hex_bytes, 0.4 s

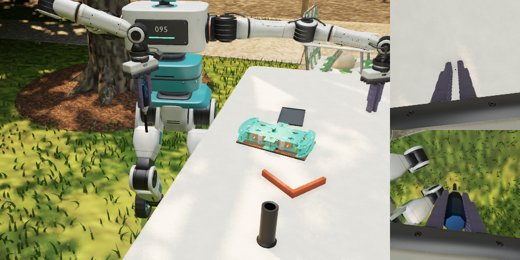R -194 561 1270, 2 100 -1, -66 0 -75, 28. L 706 641 1372, 0 100 0, -97 0 -24, 12. Base. Camera 658, -1 47 88, 100 1 0

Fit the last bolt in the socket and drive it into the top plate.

800800800800800800DC7800800800800800800F5D800800800
